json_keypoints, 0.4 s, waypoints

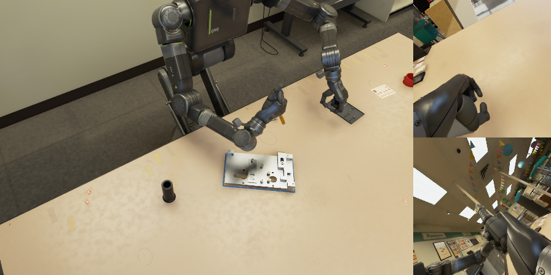R 457 -36 280, -71 61 35, 70 54 48, 0, tips 67 94 79, 21 38 76, 5 33 71, -11 28 66, -28 40 74. L 526 247 61, -9 -19 -98, -96 -24 13, 6, tips 18 -32 106, 18 -62 108, 7 -43 74, -10 -40 66, -22 -39 59. Base. Camera 1072 -720 1057, -54 35 -77, 54 84 0
{"right": {"points": [541.6, -109.0, 238.0, 449.5, -41.0, 275.3, 463.5, -30.2, 284.8], "thumb": [66.9, 94.1, 79.4], "index": [21.2, 37.8, 75.6], "middle": [4.7, 33.1, 71.4], "ring": [-10.7, 28.4, 66.1], "little": [-27.7, 39.7, 74.3]}, "left": {"points": [536.3, 270.0, 178.4, 513.6, 243.6, 62.9, 538.3, 249.7, 59.5], "thumb": [17.8, -31.9, 106.5], "index": [17.9, -61.7, 107.8], "middle": [6.7, -43.5, 73.6], "ring": [-9.6, -40.3, 65.9], "little": [-21.5, -39.3, 59.2]}, "base": [0.0, 0.0, 0.000]}

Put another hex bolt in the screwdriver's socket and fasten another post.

{"right": {"points": [517.3, -50.9, 222.4, 410.8, -12.6, 263.7, 421.5, -0.2, 275.0], "thumb": [64.3, 95.6, 80.0], "index": [21.5, 38.6, 71.3], "middle": [4.9, 34.5, 64.9], "ring": [-10.8, 30.8, 61.0], "little": [-27.9, 40.2, 71.6]}, "left": {"points": [521.9, 349.9, 170.2, 504.3, 337.2, 51.5, 529.4, 342.4, 50.0], "thumb": [17.9, -31.3, 106.6], "index": [18.5, -61.5, 107.8], "middle": [6.6, -43.5, 73.1], "ring": [-9.6, -40.3, 66.0], "little": [-21.4, -39.3, 59.3]}}
